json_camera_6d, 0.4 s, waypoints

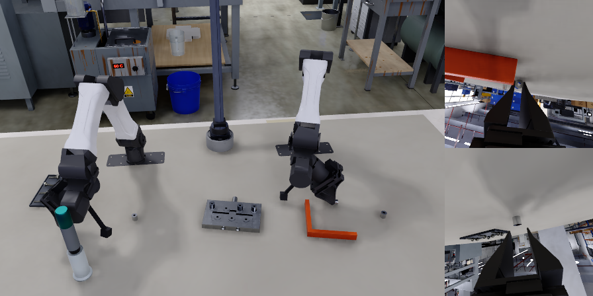R -441 203 1121, -72 43 54, -26 55 -79, 31. L 327 156 1208, 75 61 28, 17 -58 80, 15. Camera 847, -1 -81 -58
{"right": {"position": [-0.441, 0.203, 1.121], "rotation": [0.641, 0.712, 0.287, -0.260, 0.553, -0.792], "gripper": 0.031}, "left": {"position": [0.327, 0.156, 1.208], "rotation": [-0.645, 0.549, 0.532, 0.170, -0.575, 0.800], "gripper": 0.015}}

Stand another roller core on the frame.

{"right": {"position": [-0.441, 0.203, 1.121], "rotation": [0.641, 0.712, 0.286, -0.260, 0.552, -0.792], "gripper": 0.031}, "left": {"position": [0.326, 0.154, 1.204], "rotation": [-0.646, 0.551, 0.528, 0.170, -0.571, 0.803], "gripper": 0.011}}
